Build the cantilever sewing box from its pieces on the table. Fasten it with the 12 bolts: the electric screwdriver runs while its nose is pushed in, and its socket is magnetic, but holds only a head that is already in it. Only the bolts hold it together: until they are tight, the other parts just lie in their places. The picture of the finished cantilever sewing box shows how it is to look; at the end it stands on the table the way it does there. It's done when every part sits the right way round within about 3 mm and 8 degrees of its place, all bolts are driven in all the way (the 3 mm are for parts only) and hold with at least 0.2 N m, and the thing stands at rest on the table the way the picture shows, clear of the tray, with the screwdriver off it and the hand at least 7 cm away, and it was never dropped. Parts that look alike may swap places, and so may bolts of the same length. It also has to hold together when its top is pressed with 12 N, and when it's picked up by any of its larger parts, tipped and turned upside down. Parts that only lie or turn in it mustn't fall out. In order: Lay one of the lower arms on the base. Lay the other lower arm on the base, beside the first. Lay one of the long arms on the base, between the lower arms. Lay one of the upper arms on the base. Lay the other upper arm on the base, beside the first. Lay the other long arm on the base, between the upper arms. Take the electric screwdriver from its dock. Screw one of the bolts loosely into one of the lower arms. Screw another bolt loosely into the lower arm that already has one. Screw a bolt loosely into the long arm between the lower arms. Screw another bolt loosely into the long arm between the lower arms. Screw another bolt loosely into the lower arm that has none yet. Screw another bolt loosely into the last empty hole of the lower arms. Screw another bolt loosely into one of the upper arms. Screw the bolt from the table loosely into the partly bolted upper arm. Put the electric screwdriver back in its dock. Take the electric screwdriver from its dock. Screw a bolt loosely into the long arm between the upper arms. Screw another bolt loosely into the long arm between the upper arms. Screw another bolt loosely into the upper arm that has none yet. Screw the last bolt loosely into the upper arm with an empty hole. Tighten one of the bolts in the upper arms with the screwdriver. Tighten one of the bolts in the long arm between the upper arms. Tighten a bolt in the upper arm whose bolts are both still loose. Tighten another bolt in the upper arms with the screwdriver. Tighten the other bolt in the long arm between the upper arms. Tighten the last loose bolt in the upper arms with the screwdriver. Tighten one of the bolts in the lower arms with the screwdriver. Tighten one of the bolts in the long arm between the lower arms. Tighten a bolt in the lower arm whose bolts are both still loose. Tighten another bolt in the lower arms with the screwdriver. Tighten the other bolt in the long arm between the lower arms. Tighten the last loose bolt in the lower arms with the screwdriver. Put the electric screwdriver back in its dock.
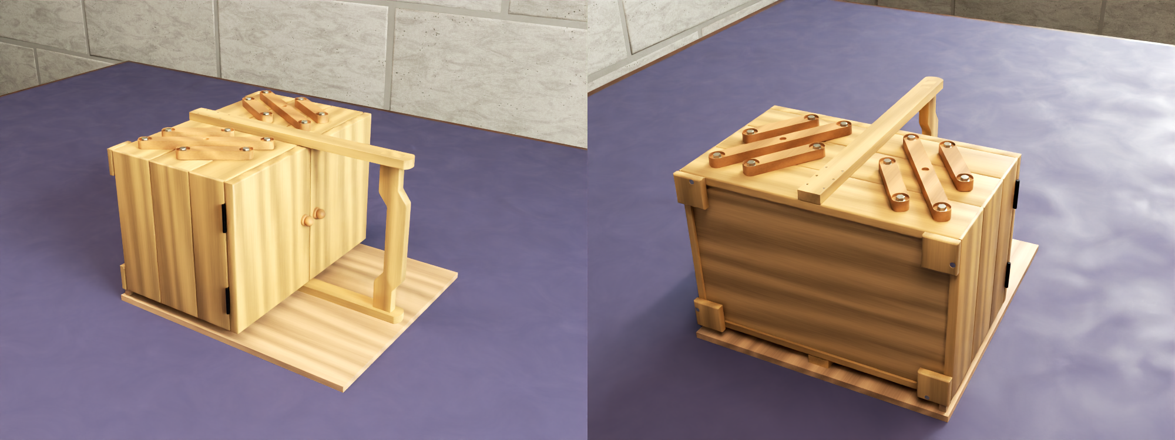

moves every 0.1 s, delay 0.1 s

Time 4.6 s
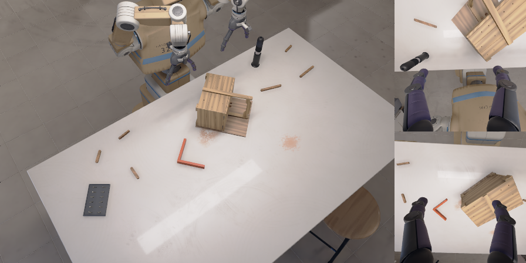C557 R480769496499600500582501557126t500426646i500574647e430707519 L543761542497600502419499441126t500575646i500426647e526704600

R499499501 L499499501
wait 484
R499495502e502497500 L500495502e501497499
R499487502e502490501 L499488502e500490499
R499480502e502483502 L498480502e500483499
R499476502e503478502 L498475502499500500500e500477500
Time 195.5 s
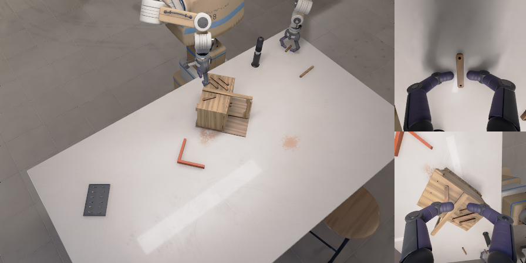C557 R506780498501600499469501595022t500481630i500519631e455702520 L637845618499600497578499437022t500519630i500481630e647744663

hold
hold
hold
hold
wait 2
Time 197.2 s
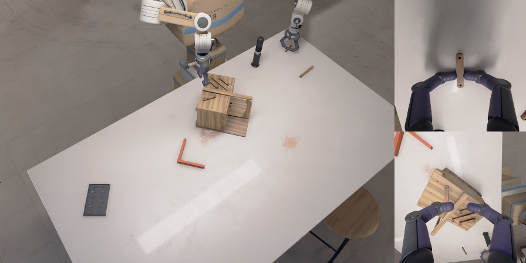C557 R506780498501600499469501595022t500481630i500519631e455702520 L637845618499600497578499437009t500513629i500487630e647744663

Lt500492496i500512494
Lt500492497
hold
hold
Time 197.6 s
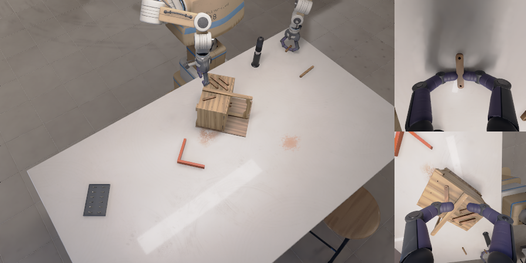C557 R506780498500600499469501595022t500481630i500519631e455702520 L637845618499600497578499437007t500512629i500488629e647744663

hold
hold
hold
hold
hold
Li500513493
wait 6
R500499501501499499500 L499496501
R501498502502498497500 L499490501
R504496505504497494500 L499480498499499501500
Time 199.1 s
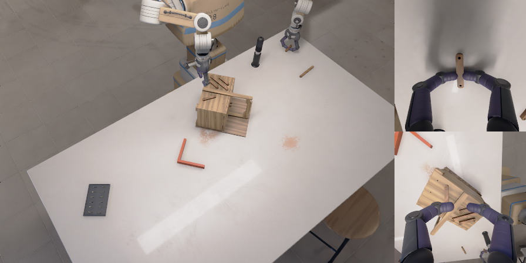C557 R507780498502600500468501595022t500481630i500519631e454702520 L637844618499600497578499437007t500512629i500488630e647744663

R507494508506495491500 L497470495499497502500
R510494509508493488500 L492467486497491505500
R512494510509491485500 L485470474495483510500
R513493510509491484500 L480474465494478514500
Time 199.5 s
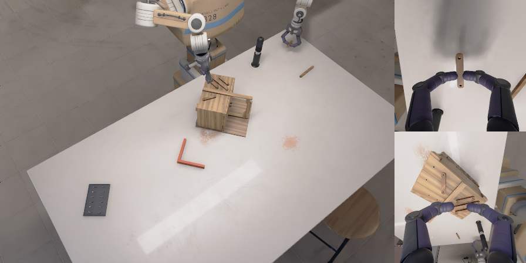C557 R511778501516598510459497591022t500481630i500519631e449705518 L635832613494599492584501445007t500512629i500488630e647740666

R513494510509491484500 L477476461494476516500
R514494511508491483500 L476477461494475517500
R514494511508492482500 L477478461495475518500e500498490
R513494511508493482500 L478478462496477519500
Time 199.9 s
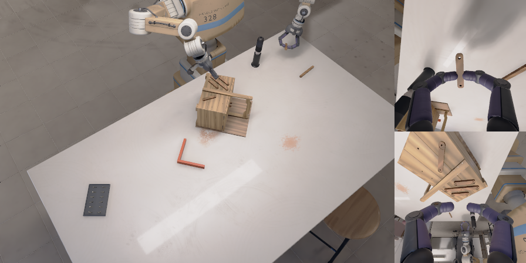C557 R519776506537589525446498584022t500481630i500519631e442712516 L625822596476595479596520478007t500512629i500488630e647738662

R513494511507493482500e486518496 L478476461498477520500
R513493511506493482500 L477477461499478521500
R514494511506493481500 L476478461500478522500
R514495511506493481500 L477479461501479523500
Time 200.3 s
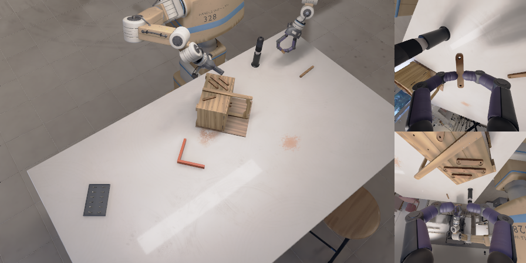C557 R525773511555574538438506578022t500481630i500519631e435720515 L614812578458584466587548510007t500512629i500488630e647738657

R513494511506494481500 L478479462502481524500
R513494511506495481500 L476478463503482525500
R514494512505495480500 L472476465504482525500
R515493512505496480500 L469475469505483526500
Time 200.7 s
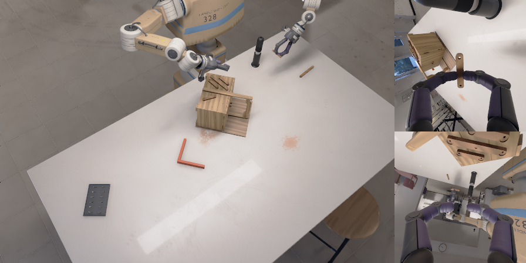C557 R532770515569553549434518573022t500481630i500519631e431729514 L603802561442568456559573535007t500512629i500488630e646743649

R514493512505497480500 L468474474506484526500
R514493512504497480500 L467474477506485526500
R515494511504497479500 L463473477506486527500e496520489
R516495512504498480500 L463474478507488528500
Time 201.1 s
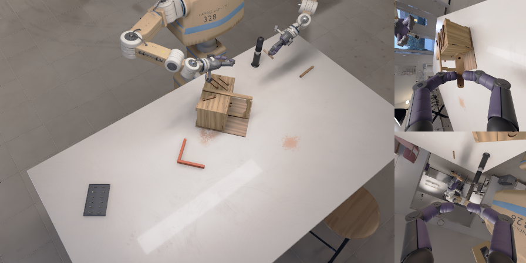C557 R540766521579525557438535570022t500481630i500519631e430740512 L586789548429546446512583555007t500512629i500488630e645752643

R519495514504499480500 L462475479508491529500
R521496516504500483500 L462475480509492529500
R521497516503500488500 L463474480509493529500
R519497516502500492500 L465475481508495527500
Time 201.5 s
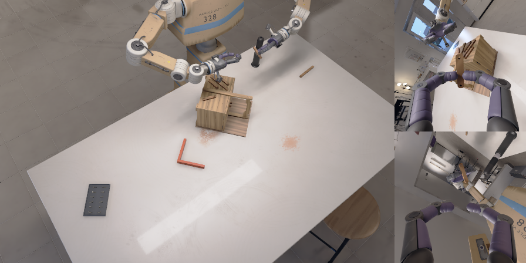C557 R548764526581503558447546571022t500481630i500519631e436748510 L569778538422522442471570566007t500512629i500488630e640763635

R517497515 L468477482508497525500e484521478
R513499512 L475482487506498519500
R509499509e510498497 L483488492504499513500
R505499506 L492493496501500507500
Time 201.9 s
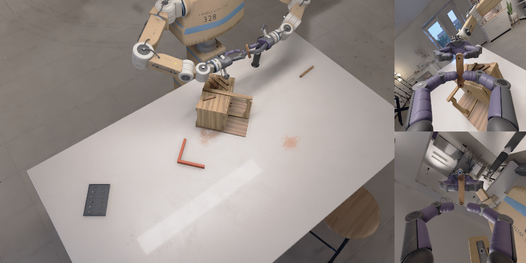C557 R554764531581499558449547572022t500481630i500519631e441749508 L557770532419505441451551571007t500512629i500488630e634770628

L497497500500500503500
hold
hold
hold
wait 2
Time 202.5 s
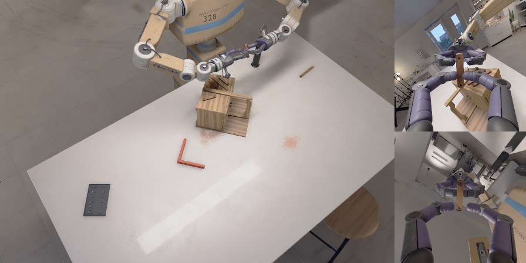C557 R555764531581499558449547572022t500481630i500519631e441749508 L556769531419503441450549571007t500512629i500488630e634771627

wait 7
R500498502
R501496503501501500500
R503495504501502500500
R505496506
R507497507
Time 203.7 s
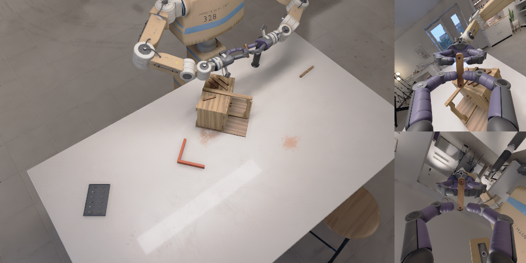C557 R556763532582499557450546573022t500481630i500519631e441749508 L556769531419503441450549571007t500512629i500488630e634771627

R507498507
R506499506
R504499505
hold
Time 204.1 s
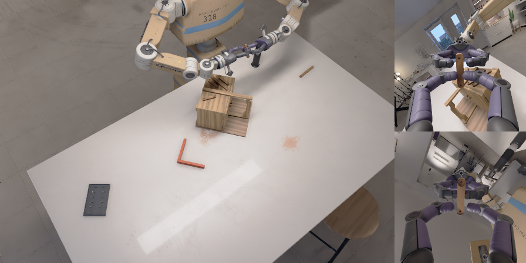C557 R559763534582499557450546573022t500481630i500519631e444749507 L556769531419503441450549571007t500512629i500488630e634771627

hold
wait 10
R501499502
R501499503
hold
